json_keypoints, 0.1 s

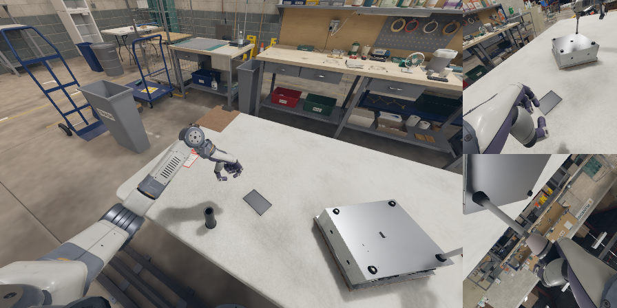R 406 -658 1033, 41 -91 -6, 90 41 -11, 0, tips 16 41 123, 17 49 125, 6 41 75, -10 40 73, -22 38 71. L 526 77 942, -32 -19 -93, -50 87 0, 12, tips 17 -28 106, 17 -66 108, 6 -44 74, -10 -40 66, -22 -39 60. Base. Camera 130 13 1467, 71 11 -69, 15 -99 0
{"right": {"points": [356.5, -548.9, 1040.7, 396.6, -662.3, 1034.1, 414.7, -654.0, 1031.9], "thumb": [15.9, 40.9, 123.2], "index": [17.0, 49.0, 124.9], "middle": [6.4, 40.9, 74.7], "ring": [-9.9, 39.5, 72.7], "little": [-22.0, 37.6, 70.5]}, "left": {"points": [564.5, 98.8, 1053.1, 518.6, 90.3, 941.5, 534.4, 62.9, 941.5], "thumb": [17.1, -28.2, 105.9], "index": [17.3, -66.1, 107.7], "middle": [6.1, -43.6, 74.1], "ring": [-9.8, -40.2, 65.7], "little": [-21.5, -39.0, 59.6]}, "base": [0.0, 0.0, 0.000]}

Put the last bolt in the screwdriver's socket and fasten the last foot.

{"right": {"points": [354.8, -549.6, 1036.1, 394.6, -663.0, 1030.1, 412.7, -654.8, 1028.0], "thumb": [23.0, 72.1, 107.1], "index": [24.0, 17.8, 106.8], "middle": [6.8, 41.0, 71.5], "ring": [-9.8, 40.5, 66.0], "little": [-20.7, 39.2, 59.5]}, "left": {"points": [565.0, 98.3, 1053.0, 518.9, 90.0, 941.3, 535.0, 62.2, 941.4], "thumb": [17.5, -27.8, 106.4], "index": [17.4, -66.1, 107.4], "middle": [6.1, -43.7, 74.4], "ring": [-9.9, -40.7, 65.1], "little": [-21.0, -39.8, 59.2]}, "base": [-0.1, -0.2, 0.000]}
